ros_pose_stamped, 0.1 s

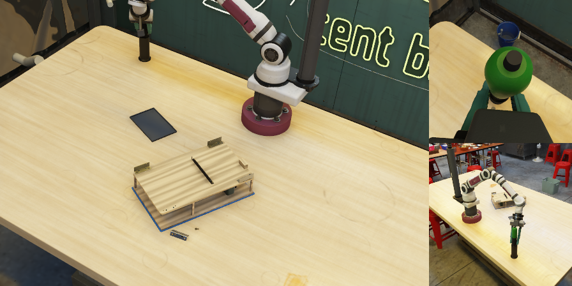R -65 -561 125, -49 -29 -82, -50 86 0, 30. Camera 1498 624 1301, -66 -36 -66, -52 85 5
pose: {position: {x: -0.0645, y: -0.5606, z: 0.1247}, orientation: {x: 0.249, y: -0.922, z: 0.077, w: 0.288}}
gripper: {position: 0.0298}

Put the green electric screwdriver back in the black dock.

pose: {position: {x: -0.0645, y: -0.5605, z: 0.1245}, orientation: {x: 0.248, y: -0.922, z: 0.077, w: 0.288}}
gripper: {position: 0.0000}
